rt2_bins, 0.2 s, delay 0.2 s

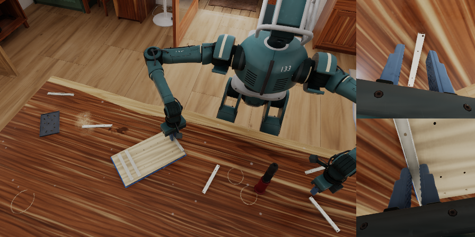R 393 -344 41, 0 0 -100, 77 -64 0, 13. L 488 291 103, 0 0 -100, -67 74 0, 32. Base. Camera 1022 -104 1072, -57 -20 -80, -32 95 -1

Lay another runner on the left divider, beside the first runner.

0 128 128 128 128 128 128 238 131 137 112 127 127 130 180 128 128 128
